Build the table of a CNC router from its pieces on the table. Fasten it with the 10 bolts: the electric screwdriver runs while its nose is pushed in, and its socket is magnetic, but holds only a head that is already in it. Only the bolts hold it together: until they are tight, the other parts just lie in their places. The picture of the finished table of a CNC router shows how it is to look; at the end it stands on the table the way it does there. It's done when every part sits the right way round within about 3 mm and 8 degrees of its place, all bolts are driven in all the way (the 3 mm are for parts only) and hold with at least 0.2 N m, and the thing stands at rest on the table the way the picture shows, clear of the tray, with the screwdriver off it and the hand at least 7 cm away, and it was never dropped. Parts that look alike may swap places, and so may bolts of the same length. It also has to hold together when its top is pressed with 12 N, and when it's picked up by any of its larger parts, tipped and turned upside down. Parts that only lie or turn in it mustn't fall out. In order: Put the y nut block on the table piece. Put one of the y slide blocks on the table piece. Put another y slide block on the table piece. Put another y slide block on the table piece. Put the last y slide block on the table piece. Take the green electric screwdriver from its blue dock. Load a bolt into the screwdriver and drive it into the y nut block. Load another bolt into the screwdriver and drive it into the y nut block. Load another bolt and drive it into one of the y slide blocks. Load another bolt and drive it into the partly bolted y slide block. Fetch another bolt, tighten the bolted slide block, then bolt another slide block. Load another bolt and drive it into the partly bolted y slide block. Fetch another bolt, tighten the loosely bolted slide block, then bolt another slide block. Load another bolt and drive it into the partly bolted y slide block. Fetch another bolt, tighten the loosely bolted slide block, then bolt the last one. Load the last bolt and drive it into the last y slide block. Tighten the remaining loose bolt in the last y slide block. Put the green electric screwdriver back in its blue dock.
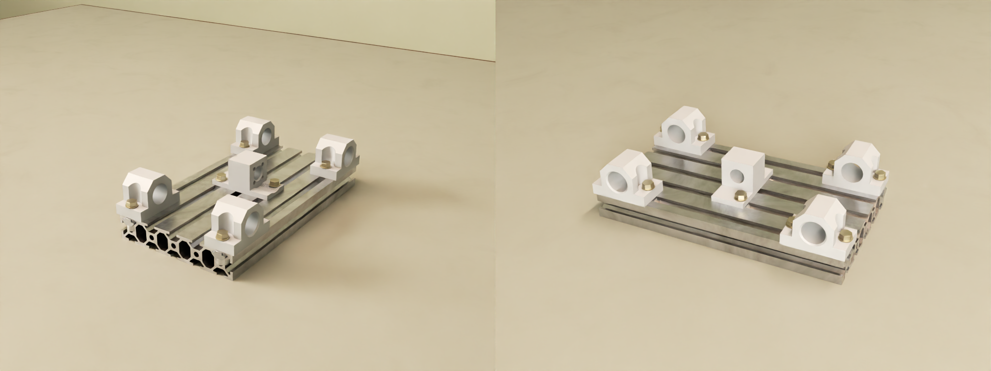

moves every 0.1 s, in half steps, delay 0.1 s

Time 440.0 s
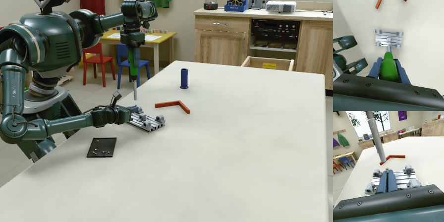C523 R466650605558517579581500441003e369633522 L464600603501600501563500422036e476559677

hold
R500500500
hold
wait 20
R497498500500504500500
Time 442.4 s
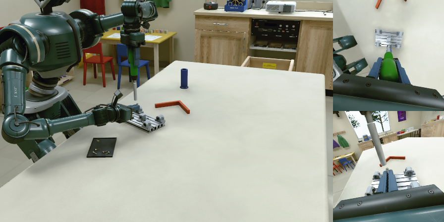C523 R467650606559517579580501441003e371633522 L465601603501600501563500422036e476559677

R493492495500510500500
R490488495500510500500
R493488495500508500500
R496490498
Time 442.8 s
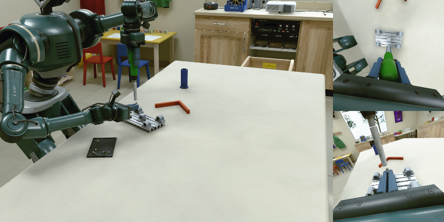C523 R466648605563517576577501436003e370630519 L464601603501600501563500422036e476559677

R498488501
R500490500
R500490500
R501492507500504500500e524468482
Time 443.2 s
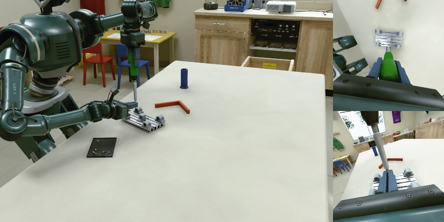C523 R465646605564517575576501435003e371627517 L465601603501600501563500422036e476559677

R501494504500510497500
R500494503502514499500
R499496498502516499500e564418470
R502496496499520498500
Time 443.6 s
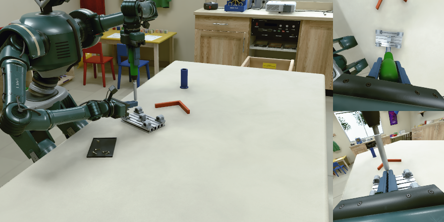C523 R465645605568516572573501431003e379617511 L465600603501600501563501422036e476558676

R500502497498522501500
R500500500498516501500
hold
hold
